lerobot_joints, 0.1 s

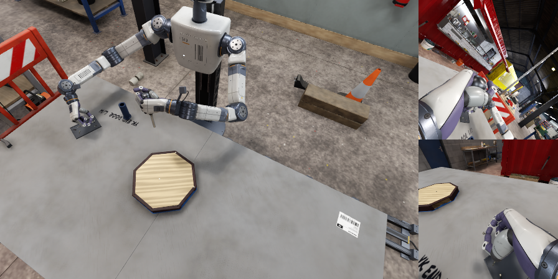R joints 49 47 -32 52 102 -69 -17, 650 -377 83, -14 62 -77, 98 22 0, 0, tips 18 39 106, 20 51 108, 7 45 63, -10 43 56, -22 42 51. L joints 56 22 -35 90 110 -42 40, 586 -38 417, -37 -93 6, -92 36 -15, 0, tips 37 -65 101, 20 -35 72, 5 -33 72, -9 -29 68, -21 -28 67. Torso joints 629. Base. Camera 1071 446 1048, -51 -17 -84, -38 92 5
{"right_j1.pos": 49.3, "right_j2.pos": 46.9, "right_j3.pos": -32.5, "right_j4.pos": 52.2, "right_j5.pos": 102.1, "right_j6.pos": -69.1, "right_j7.pos": -16.5, "right_grip.pos": 0, "right_thumb_x.pos": 18.0, "right_thumb_y.pos": 38.6, "right_thumb_z.pos": 105.8, "right_index_x.pos": 19.7, "right_index_y.pos": 51.3, "right_index_z.pos": 107.5, "right_middle_x.pos": 6.5, "right_middle_y.pos": 44.7, "right_middle_z.pos": 62.6, "right_ring_x.pos": -10.4, "right_ring_y.pos": 42.7, "right_ring_z.pos": 55.9, "right_little_x.pos": -21.8, "right_little_y.pos": 41.6, "right_little_z.pos": 51.0, "left_j1.pos": 56.3, "left_j2.pos": 21.7, "left_j3.pos": -34.8, "left_j4.pos": 89.8, "left_j5.pos": 110.1, "left_j6.pos": -41.7, "left_j7.pos": 39.8, "left_grip.pos": 0, "left_thumb_x.pos": 36.7, "left_thumb_y.pos": -65.4, "left_thumb_z.pos": 101.5, "left_index_x.pos": 19.7, "left_index_y.pos": -35.0, "left_index_z.pos": 71.9, "left_middle_x.pos": 5.0, "left_middle_y.pos": -33.5, "left_middle_z.pos": 71.6, "left_ring_x.pos": -8.8, "left_ring_y.pos": -28.6, "left_ring_z.pos": 67.6, "left_little_x.pos": -21.0, "left_little_y.pos": -27.8, "left_little_z.pos": 66.8, "t1.pos": 629.4, "forward.pos": 0.0, "left.pos": 0.0, "turn_left.pos": 0.0}

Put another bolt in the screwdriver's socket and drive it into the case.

{"right_j1.pos": 46.3, "right_j2.pos": 45.7, "right_j3.pos": -29.7, "right_j4.pos": 55.0, "right_j5.pos": 108.0, "right_j6.pos": -70.3, "right_j7.pos": -11.8, "right_grip.pos": 0, "right_thumb_x.pos": 17.8, "right_thumb_y.pos": 41.6, "right_thumb_z.pos": 104.3, "right_index_x.pos": 20.2, "right_index_y.pos": 47.6, "right_index_z.pos": 105.2, "right_middle_x.pos": 6.5, "right_middle_y.pos": 44.7, "right_middle_z.pos": 62.5, "right_ring_x.pos": -10.7, "right_ring_y.pos": 43.1, "right_ring_z.pos": 55.7, "right_little_x.pos": -21.1, "right_little_y.pos": 40.8, "right_little_z.pos": 51.7, "left_j1.pos": 56.5, "left_j2.pos": 21.8, "left_j3.pos": -35.0, "left_j4.pos": 89.8, "left_j5.pos": 110.0, "left_j6.pos": -41.9, "left_j7.pos": 40.0, "left_grip.pos": 0, "left_thumb_x.pos": 33.5, "left_thumb_y.pos": -71.4, "left_thumb_z.pos": 98.1, "left_index_x.pos": 21.9, "left_index_y.pos": -43.1, "left_index_z.pos": 54.5, "left_middle_x.pos": 5.4, "left_middle_y.pos": -44.5, "left_middle_z.pos": 54.8, "left_ring_x.pos": -10.5, "left_ring_y.pos": -41.4, "left_ring_z.pos": 54.2, "left_little_x.pos": -22.8, "left_little_y.pos": -39.9, "left_little_z.pos": 45.8, "t1.pos": 629.6, "forward.pos": 0.0, "left.pos": -0.1, "turn_left.pos": 0.0}
